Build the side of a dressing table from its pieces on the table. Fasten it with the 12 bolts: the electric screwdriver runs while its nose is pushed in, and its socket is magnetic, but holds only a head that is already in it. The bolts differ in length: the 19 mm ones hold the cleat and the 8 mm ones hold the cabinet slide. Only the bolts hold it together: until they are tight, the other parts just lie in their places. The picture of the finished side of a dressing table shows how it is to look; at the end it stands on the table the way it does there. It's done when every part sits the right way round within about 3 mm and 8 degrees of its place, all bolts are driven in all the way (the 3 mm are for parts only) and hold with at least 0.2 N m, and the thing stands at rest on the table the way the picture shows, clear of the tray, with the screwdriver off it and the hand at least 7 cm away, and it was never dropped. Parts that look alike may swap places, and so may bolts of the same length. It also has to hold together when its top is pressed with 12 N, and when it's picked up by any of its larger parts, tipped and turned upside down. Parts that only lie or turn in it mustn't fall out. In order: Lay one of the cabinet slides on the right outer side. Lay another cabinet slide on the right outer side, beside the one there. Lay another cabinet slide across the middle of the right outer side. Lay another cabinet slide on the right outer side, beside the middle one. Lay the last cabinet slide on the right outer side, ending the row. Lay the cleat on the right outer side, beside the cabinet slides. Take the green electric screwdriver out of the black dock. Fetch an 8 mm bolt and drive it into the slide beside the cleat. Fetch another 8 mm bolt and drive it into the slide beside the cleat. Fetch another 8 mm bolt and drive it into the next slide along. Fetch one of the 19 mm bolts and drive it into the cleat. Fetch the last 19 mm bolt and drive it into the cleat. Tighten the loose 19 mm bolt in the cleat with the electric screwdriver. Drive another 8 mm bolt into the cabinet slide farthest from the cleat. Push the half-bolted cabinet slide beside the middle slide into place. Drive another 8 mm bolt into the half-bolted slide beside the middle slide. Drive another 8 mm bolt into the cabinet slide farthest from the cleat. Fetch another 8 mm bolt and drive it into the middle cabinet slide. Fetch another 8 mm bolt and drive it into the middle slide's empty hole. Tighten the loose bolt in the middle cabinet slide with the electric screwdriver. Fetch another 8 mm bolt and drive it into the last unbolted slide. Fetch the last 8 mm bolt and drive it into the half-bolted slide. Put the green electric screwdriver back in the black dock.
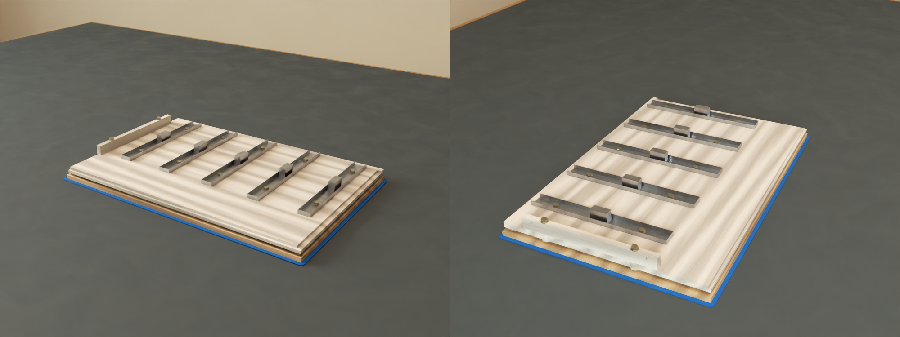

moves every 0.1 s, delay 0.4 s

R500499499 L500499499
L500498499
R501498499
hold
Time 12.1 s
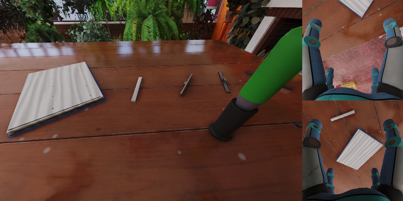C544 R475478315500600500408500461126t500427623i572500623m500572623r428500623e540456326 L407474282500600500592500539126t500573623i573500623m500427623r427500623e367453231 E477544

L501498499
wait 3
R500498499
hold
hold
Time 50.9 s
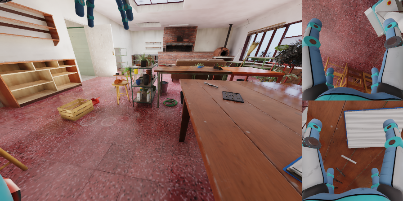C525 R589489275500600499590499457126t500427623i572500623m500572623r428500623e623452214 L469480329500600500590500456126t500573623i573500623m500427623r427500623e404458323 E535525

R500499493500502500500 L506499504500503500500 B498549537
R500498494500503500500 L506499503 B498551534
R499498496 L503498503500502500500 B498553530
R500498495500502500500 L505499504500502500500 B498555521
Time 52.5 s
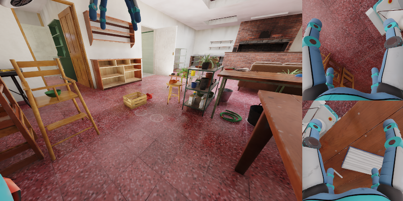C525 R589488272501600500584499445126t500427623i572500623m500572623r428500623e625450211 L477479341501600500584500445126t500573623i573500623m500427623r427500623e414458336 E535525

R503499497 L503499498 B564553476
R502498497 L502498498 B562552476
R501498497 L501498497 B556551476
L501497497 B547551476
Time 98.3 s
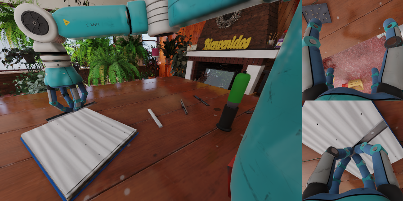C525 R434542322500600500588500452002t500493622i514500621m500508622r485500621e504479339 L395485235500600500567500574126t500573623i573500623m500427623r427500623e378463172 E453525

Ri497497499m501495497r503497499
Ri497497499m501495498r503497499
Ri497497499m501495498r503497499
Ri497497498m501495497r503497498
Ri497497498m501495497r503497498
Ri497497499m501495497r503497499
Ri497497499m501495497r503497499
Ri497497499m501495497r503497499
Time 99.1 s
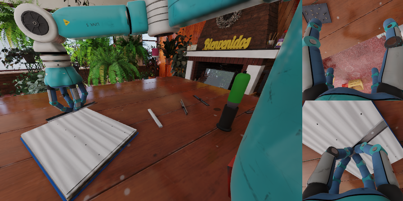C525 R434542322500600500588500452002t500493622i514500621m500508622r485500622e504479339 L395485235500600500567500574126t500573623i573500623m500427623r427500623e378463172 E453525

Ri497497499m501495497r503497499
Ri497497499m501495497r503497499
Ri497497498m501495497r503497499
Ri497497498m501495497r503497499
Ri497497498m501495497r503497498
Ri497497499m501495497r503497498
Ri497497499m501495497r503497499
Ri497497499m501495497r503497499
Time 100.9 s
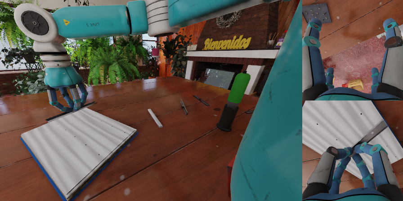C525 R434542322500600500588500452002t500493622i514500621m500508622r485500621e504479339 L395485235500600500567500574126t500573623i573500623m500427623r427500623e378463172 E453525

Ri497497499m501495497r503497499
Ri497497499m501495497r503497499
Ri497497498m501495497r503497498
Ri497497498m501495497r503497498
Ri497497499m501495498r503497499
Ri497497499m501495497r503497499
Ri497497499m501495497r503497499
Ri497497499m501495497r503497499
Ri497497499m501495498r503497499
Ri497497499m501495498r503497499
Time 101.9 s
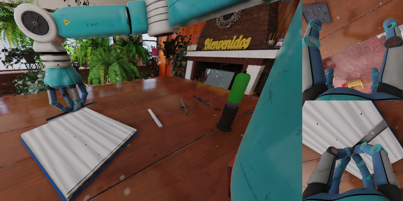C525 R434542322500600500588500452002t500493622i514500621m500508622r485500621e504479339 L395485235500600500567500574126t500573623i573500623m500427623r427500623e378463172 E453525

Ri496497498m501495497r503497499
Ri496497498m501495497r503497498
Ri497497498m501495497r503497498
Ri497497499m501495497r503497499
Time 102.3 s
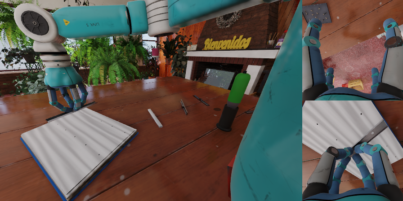C525 R434542322500600500588500452002t500493622i514500621m500508622r485500621e504479339 L395485235500600500567500574126t500573623i573500623m500427623r427500623e378463172 E453525

Ri497497499m501495497r503497499
Ri497497499m501495497r503497499
Ri497497498m501495497r503497499
Ri497497498m501495497r503497499
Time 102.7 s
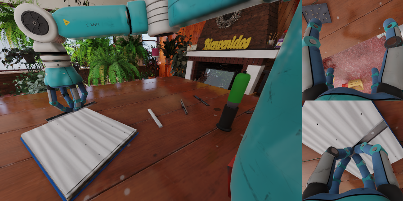C525 R434542322500600500588500452002t500493622i514500621m500508622r485500621e504479339 L395485235500600500567500574126t500573623i573500623m500427623r427500623e378463172 E453525

Ri497497498m501495497r503497498
Ri497497499m501495497r503497499
Ri497497499m501495497r503497499
Ri497497499m501495497r503497499
Ri497497499m501495497r503497499
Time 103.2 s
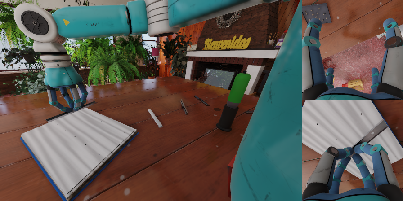C525 R434542322500600500588500452002t500493622i514500621m500508622r485500622e504479339 L395485235500600500567500574126t500573623i573500623m500427623r427500623e378463172 E453525

Ri497497499m501495498r503497499
Ri497497498m501495497r503497498
Ri497497498m501495497r503497498
Ri497497499m501495497r503497499
Ri497497499m501495497r503497499
Ri497497499m501495497r503497499
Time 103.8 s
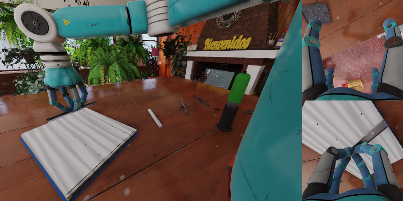C525 R434542322500600500588500452002t500493622i514500621m500508622r485500622e504479339 L395485235500600500567500574126t500573623i573500623m500427623r427500623e378463172 E453525

Ri497497499m501495497r503497499
Ri497497499m501495498r503497499
Ri497497499m501495498r503497499
Ri497497498m501495497r503497498
Ri497497498m501495497r503497498
Ri497497499m501495497r503497499
Ri497497499m501495497r503497499
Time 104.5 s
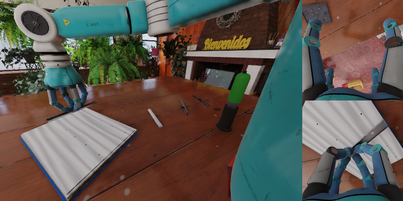C525 R434542322500600500588500452002t500493622i514500621m500508622r485500622e504479339 L395485235500600500567500574126t500573623i573500623m500427623r427500623e378463172 E453525

Ri497497499m501495497r503497499
Ri497497499m501495497r503497499
Ri497497498m501495497r503497498
Ri497497498m501495497r503497498
Ri497497499m501495497r503497499
Ri497497499m501494497r503497499
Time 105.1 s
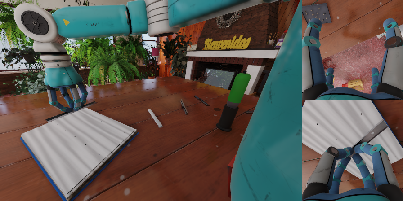C525 R434542322500600500588500452002t500493622i514500621m500508622r485500621e504479339 L395485235500600500567500574126t500573623i573500623m500427623r427500623e378463172 E453525

Ri497497499m501494497r503497499
Ri497497499m501495497r503497499
Ri497497499m501495497r503497499
Ri497497499m501495497r503497499
Ri497497498m501495497r503497498
Ri497497498m501495497r503497498
Ri497497499m501495498r503497499
Ri497497499m501494497r503497499
Ri497497499m501494497r503497499
Ri497497499m501495497r503497499
Ri497497499m501495497r503497499
Ri497497499m501495497r503497499
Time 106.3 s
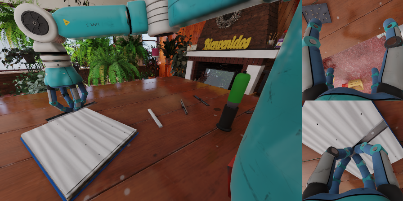C525 R434542322500600500588500452002t500493622i514500621m500508622r485500621e504479339 L395485235500600500567500574126t500573623i573500623m500427623r427500623e378463172 E453525

Ri496497498m501495497r503497498
Ri496497498m501495497r503497498
Ri497497498m501495497r503497499
Ri497497498m501495497r503497499
Ri497497499m501494497r503497499
Ri497497499m501494497r503497499
Ri497497499m501495497r503497499
Ri497497499m501495497r503497499
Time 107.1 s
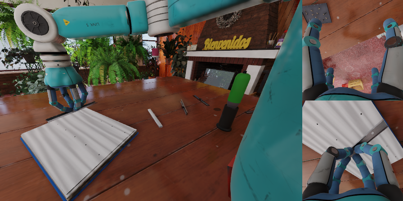C525 R434542322500600500588500452002t500493622i514500621m500508622r485500621e504479339 L395485235500600500567500574126t500573623i573500623m500427623r427500623e378463172 E453525

Ri497497499m501495497r503497499
Ri497497498m501495497r503497498
Ri497497498m501495497r503497498
Ri497497498m501495497r503497498
Ri497497499m501494497r503497499
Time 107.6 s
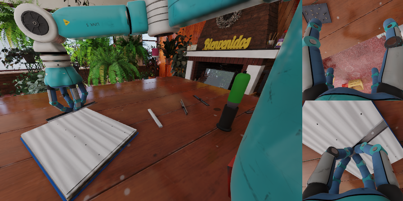C525 R434542322500600500588500452002t500493622i514500621m500508622r485500621e504479339 L395485235500600500567500574126t500573623i573500623m500427623r427500623e378463172 E453525

Ri497497499m501494497r503497499
Ri497497499m501494497r503497499
Ri497497499m501495497r503497499
Ri497497499m501495497r503497499
Ri497497499m501495497r503497499
Ri497497499m501495498r503497499
Ri497497499m501495498r503497499
Ri496497498m501494497r503497498
Ri496497498m501495497r503497498
Ri497497499m501495497r503497499
Ri497497499m501495497r503497499
Ri497497499m501495497r503497499
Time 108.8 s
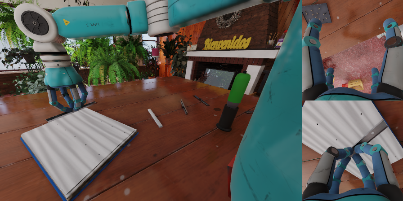C525 R434542322500600500588500452002t500493622i514500621m500508622r485500621e504479339 L395485235500600500567500574126t500573623i573500623m500427623r427500623e378463172 E453525

Ri496497498m501495497r503497499
R501498500i496497498m501495497r503497499
R503498504i496497498m501495497r503497499
R504498509500501500500i497497499m501494497r503497499
R504499508i497497499m501494497r503497499
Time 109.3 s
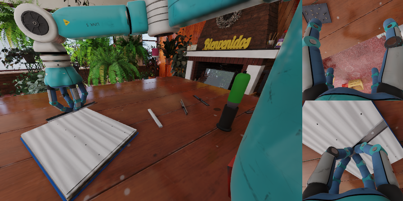C525 R434542322500600500588500452002t500493622i514500621m500508622r485500621e504479339 L395485235500600500567500574126t500573623i573500623m500427623r427500623e378463172 E453525

Ri497497498m501495497r503497498
Ri497497498m501495497r503497498
Ri497497498m501495497r503497498
R500498499i497497499m501494497r503497499
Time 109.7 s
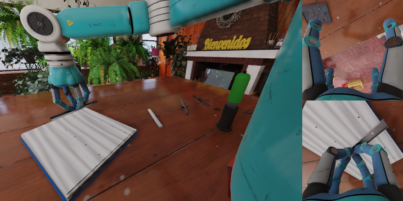C525 R434542324500600500587500451002t500493622i514500621m500508622r485500622e505479340 L395485235500600500567500574126t500573623i573500623m500427623r427500623e378463172 E453525

Ri497497499m501494497r503497499
Ri497497499m501494497r503497499
Ri496497499m501494497r503497499
Ri496497499m501494497r503497499
Ri497497498m501494497r503497499
Ri497497498m501494497r503497499
Ri497497498m501495497r503497499
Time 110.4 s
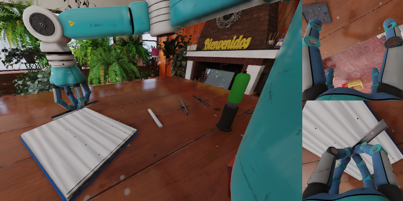C525 R435542324500600500587500451002t500493622i514500621m500508622r485500621e505479340 L395485235500600500567500574126t500573623i573500623m500427623r427500623e378463172 E453525

Ri497497499m501495497r503497499
Ri497497499m501494497r503497499
Ri497497499m501494497r503497499
Ri497497498m501494497r503497498
Ri497497498m501494497r503497498
Ri497497499m501494497r503497499
Ri497497499m501494497r503497499
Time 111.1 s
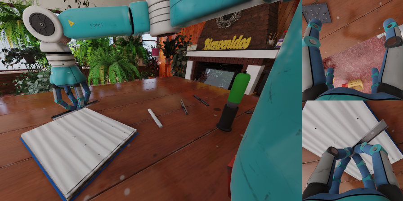C525 R435542324500600500587500451002t500493622i514500621m500508622r485500622e505479340 L395485235500600500567500574126t500573623i573500623m500427623r427500623e378463172 E453525

Ri497497499m501494497r503497499
Ri497497499m501494497r503497499
Ri497497499m501494497r503497499
Ri497497499m501494497r503497499
Ri497497498m501494496r503497498
Ri496497498m501494496r503497498
Ri497497499m501494497r503497499
Ri497497499m501494497r503497499
Ri497497499m501494497r503497499
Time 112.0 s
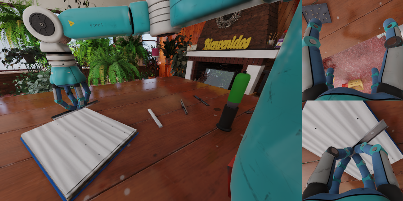C525 R435542324500600500587500451002t500493622i514500621m500508622r485500622e505479340 L395485235500600500567500574126t500573623i573500623m500427623r427500623e378463172 E453525

Ri497497498m501494496r503497498
Ri497497498m501494496r503497498
Ri497497499m501494497r503497499
Ri497497499m501494497r503497499
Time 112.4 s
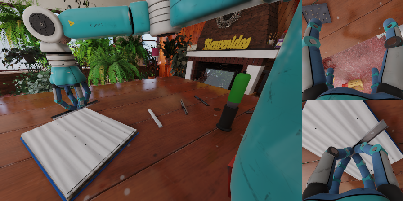C525 R435542324500600500587500451002t500493622i514500621m500508622r485500622e505479340 L395485235500600500567500574126t500573623i573500623m500427623r427500623e378463172 E453525

Ri497497499m501494497r503497499
Ri496497499m501494497r503497499
Ri497497498m501494497r503497499
R500500500i497497498m501494497r503497499
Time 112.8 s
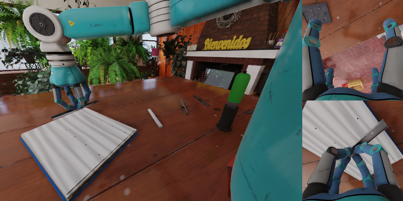C525 R435542324500600500587500451002t500493622i514500621m500508622r485500621e505479340 L395485235500600500567500574126t500573623i573500623m500427623r427500623e378463172 E453525

R497506501i497497498m501494497r503497499
R494514502i497497499m501494497r503497499
R491521502i497497499m501494497r503497499
R490524502i497497499m501494497r503497498
R492521502i497497498m501494496r503497498
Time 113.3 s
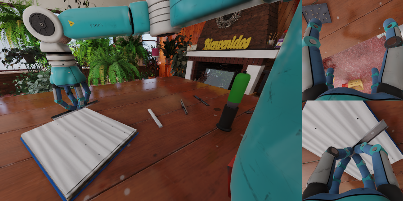C525 R434542325500600500587500451002t500493622i514500621m500508622r485500622e505479340 L395485235500600500567500574126t500573623i573500623m500427623r427500623e378463172 E453525

R494515501i497497498m502494496r503497498
R497510501i497497499m502494497r503497499
R499507500i497497499m502494497r503497499
R500506499i497497499m502494497r503497499
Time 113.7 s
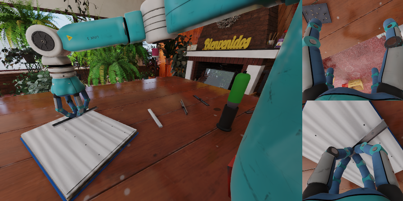C525 R431551325500600500587500451002t500493622i514500621m500508622r485500622e501484336 L395485235500600500567500574126t500573623i573500623m500427623r427500623e378463172 E453525

R500505499i497497499m502494497r503497499
Ri497497499m502494497r503497499
R501500500t500502499r504500498
hold
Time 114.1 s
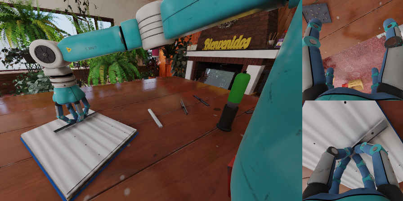C525 R429557326500600500587500451002t500493622i514500621m500508622r485500621e499488334 L395485235500600500567500574126t500573623i573500623m500427623r427500623e378463172 E453525

hold
hold
Rt500503498
hold
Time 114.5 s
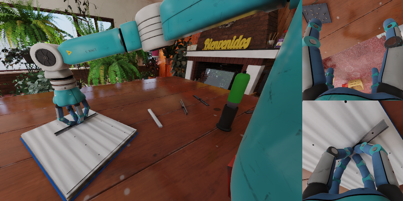C525 R428559326500600500587500451002t500493622i514500621m500508622r485500621e499489334 L395485235500600500567500574126t500573623i573500623m500427623r427500623e378463172 E453525

hold
hold
hold
hold
hold
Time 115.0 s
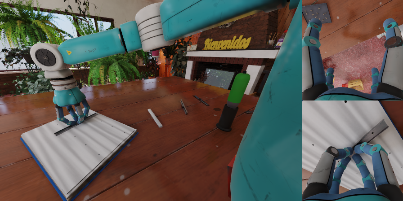C525 R429559326500600500587500451002t500493622i514500621m500508622r485500621e499489334 L395485235500600500567500574126t500573623i573500623m500427623r427500623e378463172 E453525

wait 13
R501498500
R500497500
hold
hold
R500499499
hold
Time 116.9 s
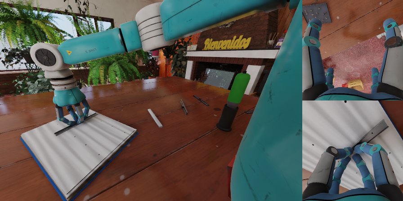C525 R429558326500600500587500451002t500493622i514500621m500508622r485500621e499489334 L395485235500600500567500574126t500573623i573500623m500427623r427500623e378463172 E453525

R501500500r503499499
hold
Rr503499499
Ri497499498
Ri497499498
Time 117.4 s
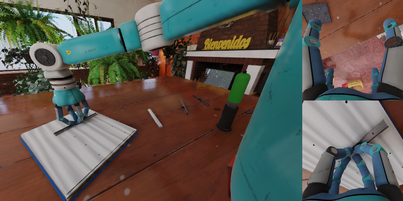C525 R428558326500600500587500451002t500493622i514500621m500508622r485500621e499489334 L395485235500600500567500574126t500573623i573500623m500427623r427500623e378463172 E453525

hold
Ri497499499r504499498
Ri497499499r504499498
Ri497499499r503499499
Ri497499499r503499499
Ri497499499r503499499
Ri497499498r504499498
Ri497499498r504499498
Ri497499498r504499498
Ri497499499r503499499
Ri497499499r503499499
Ri497499499r503499499
Ri497499499r504499498
Ri497499499r504499498
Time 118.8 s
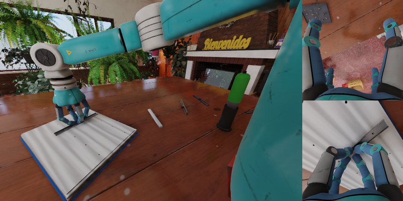C525 R428559326500600500587500451002t500492622i514500621m500508622r485500622e499489334 L395485235500600500567500574126t500573623i573500623m500427623r427500623e378463172 E453525

Ri497499499r504499498
Ri497499499r503499499
Ri497499499r503499499
Ri497499499r503499499
Rt500503499i497499499r503499499
R501499499500500499500t500501499i499499499m500497498r502499499
Rt500499500i501500500m500501500r499500500
Rt500498500i502500500m500502500r498500500
Rt500497500i503500500m500504500r497500500
Rt500496500i504500500m500505500r496500500
Rt500487501i510500501m500512501r491500501
Rt500477501i517500502m500519502r484500501
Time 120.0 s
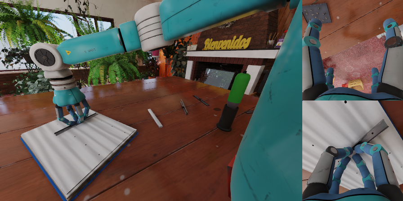C525 R429559326501600500587499451003t500492622i515500621m500508621r484500622e499489334 L395485235500600500567500574126t500573623i573500623m500427623r427500623e378463172 E453525

Rt500483501i513500501r487500501
Ri507500501m500511501r494500501
hold
Rm500503500
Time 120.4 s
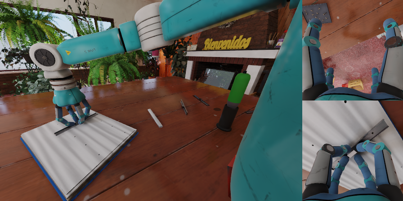C525 R429559326501600500587499451020t500483622i521500622m500516622r478500622e499489334 L395485235500600500567500574126t500573623i573500623m500427623r427500623e378463172 E453525

hold
R500494500
R500488500
R500485500
R501486500
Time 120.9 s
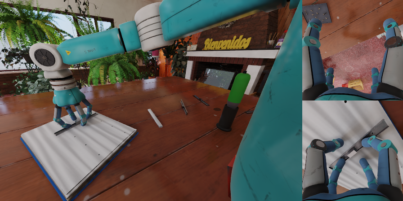C525 R429559326501600500587499451047t500469623i531500623m500530623r469500623e499489334 L395485235500600500567500574126t500573623i573500623m500427623r427500623e378463172 E453525

R501490500
R501494499
hold
hold
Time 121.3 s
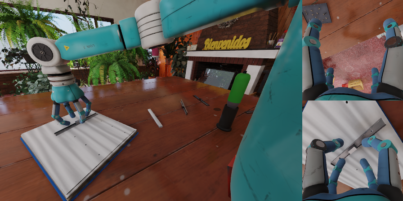C525 R428555326501600500587499451048t500469623i531500623m500531623r470500623e499487334 L395485235500600500567500574126t500573623i573500623m500427623r427500623e378463172 E453525

hold
hold
hold
hold
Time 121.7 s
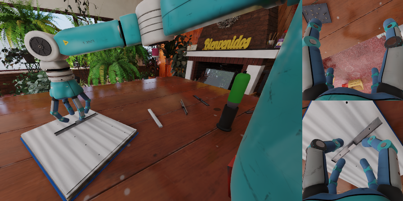C525 R429553326501600500587499451048t500469623i531500623m500531623r470500623e499485335 L395485235500600500567500574126t500573623i573500623m500427623r427500623e378463172 E453525

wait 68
R501491500
R501480500
R505468499
R510458497
R511451497
R512450496
R512450496500500500500
